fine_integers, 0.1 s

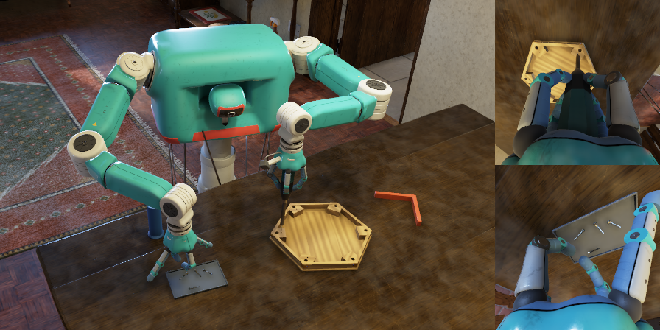R 525 -229 56, 0 0 -100, 91 42 0, 12, tips 0 -13 111, 95 0 110, 0 13 111, -97 0 108. L 447 83 201, -1 0 -100, -41 -91 0, 26, tips 0 20 121, 20 0 122, 0 -20 122, -20 0 122. Base. Camera 1527 -386 1104, -77 25 -58, 28 96 4
52496,-22875,5617,-16865,-26479,-63,1202,0,-1286,11106,9469,0,10997,0,1256,11096,-9670,0,10814,44713,8295,20116,30685,-6549,-74,2635,0,1990,12147,1953,0,12214,0,-1985,12246,-1999,0,12229,0,0,0

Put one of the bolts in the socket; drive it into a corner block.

52484,-22876,5624,-16865,-26481,-65,1217,0,-1320,11155,9679,0,10789,0,1283,11114,-9579,0,10864,44709,8487,20074,30687,-6550,-70,1131,-100,-520,10466,-1947,-700,9114,-200,2207,8648,2202,-700,8628,1,-2,3
